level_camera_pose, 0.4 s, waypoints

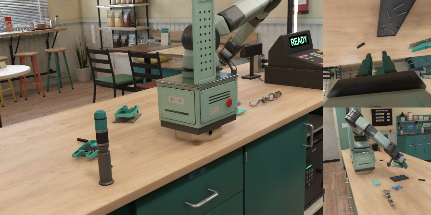R 201 418 2088, -61 75 26, -44 -4 -90, 31. Camera 552, -1 26 97, 100 5 0
R550605772439575526456496410031

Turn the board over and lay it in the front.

R587622766430565530460500408031
